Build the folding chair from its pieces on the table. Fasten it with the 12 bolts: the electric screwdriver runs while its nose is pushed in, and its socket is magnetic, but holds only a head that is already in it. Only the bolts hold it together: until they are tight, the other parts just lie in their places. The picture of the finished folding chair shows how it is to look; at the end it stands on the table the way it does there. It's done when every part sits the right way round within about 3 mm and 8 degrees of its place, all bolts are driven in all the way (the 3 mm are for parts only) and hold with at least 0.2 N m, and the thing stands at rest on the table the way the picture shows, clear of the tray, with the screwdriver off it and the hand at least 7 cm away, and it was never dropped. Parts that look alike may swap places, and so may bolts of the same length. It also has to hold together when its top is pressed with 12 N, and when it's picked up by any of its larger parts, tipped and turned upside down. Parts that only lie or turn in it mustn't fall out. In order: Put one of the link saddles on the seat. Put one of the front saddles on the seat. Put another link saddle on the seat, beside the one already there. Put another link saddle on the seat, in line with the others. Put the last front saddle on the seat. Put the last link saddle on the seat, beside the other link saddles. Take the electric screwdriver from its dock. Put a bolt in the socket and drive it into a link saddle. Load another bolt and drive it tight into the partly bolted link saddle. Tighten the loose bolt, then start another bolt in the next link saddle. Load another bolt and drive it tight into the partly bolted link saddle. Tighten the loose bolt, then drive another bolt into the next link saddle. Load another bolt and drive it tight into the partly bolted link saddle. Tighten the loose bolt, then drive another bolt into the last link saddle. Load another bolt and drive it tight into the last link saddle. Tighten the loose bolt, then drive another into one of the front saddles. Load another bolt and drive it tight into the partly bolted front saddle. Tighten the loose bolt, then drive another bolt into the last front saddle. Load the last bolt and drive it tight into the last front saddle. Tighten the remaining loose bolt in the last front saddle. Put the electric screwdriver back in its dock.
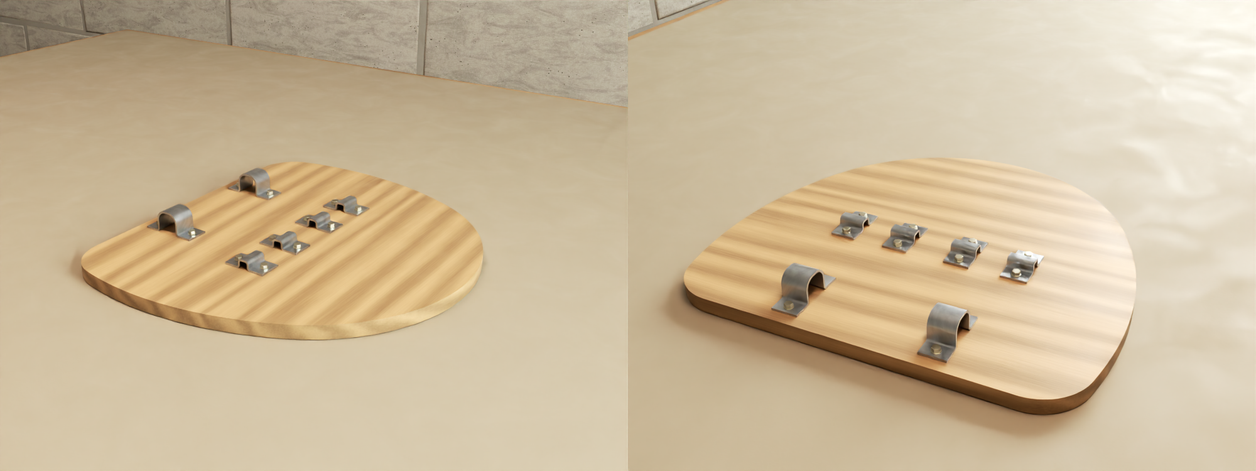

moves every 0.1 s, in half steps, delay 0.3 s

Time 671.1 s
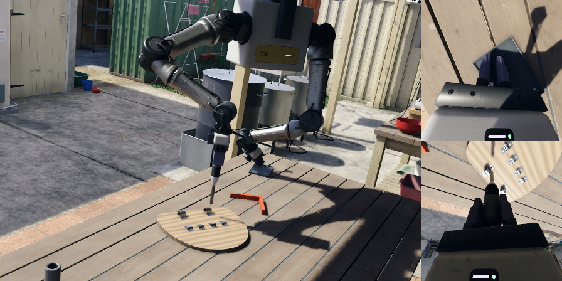C517 R524644645500600501501501400031e458559671 L589693801557576532548501412011e632624766

L503486500500504503500
L504488498497512510511
L508488496492522517500
L511488496491530521500e523496490
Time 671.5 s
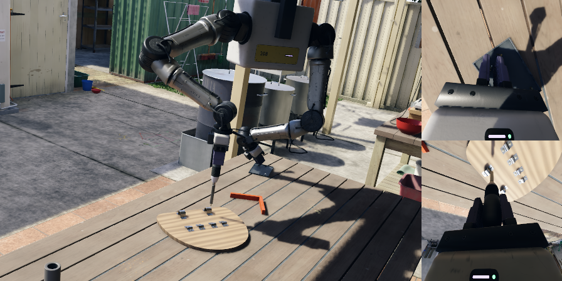C517 R524644645500600501501501400031e458559671 L590690801556577531547502412011e633623765

L511492499492536524500e532498507
L508496499492534524500e534500521
L507500500492526517500e529500525
L503502500496514509500
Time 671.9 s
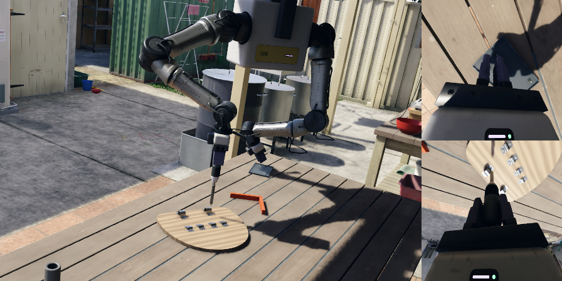C517 R524644645500600501501501400031e458559671 L592688800549586516527502404020e638623764

L498500499498506503500
L500500497499502502500
hold
hold
